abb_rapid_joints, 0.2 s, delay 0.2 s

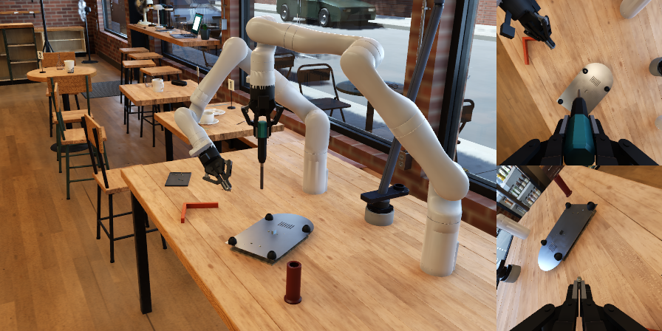R joints -28 49 -8 94 -34 73 98, 464 -298 873, -19 74 -65, 76 -30 -57, 2. L joints 37 39 -32 43 20 101 55, 430 -89 1127, -1 0 -100, -92 39 1, 27. Camera 1146 1254 1576, -42 -84 -35, -90 44 0
T_ROB_R: MoveAbsJ [-28.1,49.0,-8.3,94.4,-33.7,73.0,97.9], vmax, fine, tool0;
T_ROB_R: g_MoveTo 1.6;
T_ROB_L: MoveAbsJ [36.7,39.4,-32.1,43.4,19.9,101.2,54.6], vmax, fine, tool0;
T_ROB_L: g_MoveTo 27.3;

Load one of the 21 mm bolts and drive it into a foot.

T_ROB_R: MoveAbsJ [-30.8,53.2,-20.6,101.7,-39.0,64.9,120.8], vmax, fine, tool0;
T_ROB_R: g_MoveTo 0.0;
T_ROB_L: MoveAbsJ [36.7,39.4,-32.1,43.2,19.9,101.4,54.6], vmax, fine, tool0;
T_ROB_L: g_MoveTo 17.5;
